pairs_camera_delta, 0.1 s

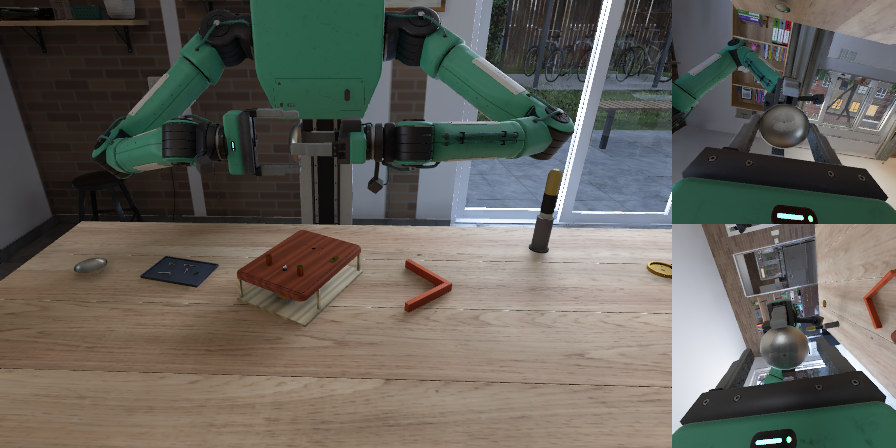R -80 -151 798, 100 0 -3, 1 90 43, 92. L -67 -150 797, -100 -1 4, -4 44 -90, 69. Base. Camera 537, -1 -90 -43

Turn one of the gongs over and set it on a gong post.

R: position x=+1 y=+0 z=+0 grip=-40 | L: position x=+0 y=+0 z=+0 grip=-10 | base forward=+0 left=+0 turn_left=+0.0
